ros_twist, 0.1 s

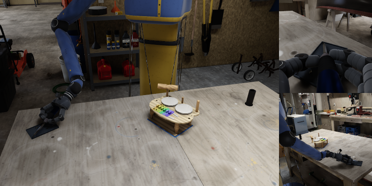R 818 -430 36, 92 -21 -34, -22 -98 1, 14, tips 0 -20 157, 15 16 159, -15 16 160. Base. Camera 1640 344 793, -83 -24 -50, -28 96 0

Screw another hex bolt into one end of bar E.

twist: {linear: {x: 0.007, y: 0.000, z: -0.001}, angular: {x: -0.02, y: 0.05, z: 0.00}}
gripper: {position: 0.001}
thumb: {thumb_x: 0.000, thumb_y: 0.000, thumb_z: 0.000}
index: {index_x: 0.000, index_y: 0.000, index_z: 0.000}
middle: {middle_x: 0.000, middle_y: 0.000, middle_z: 0.000}
cmd_vel: {linear: {x: 0.000, y: 0.000}, angular: {z: 0.00}}
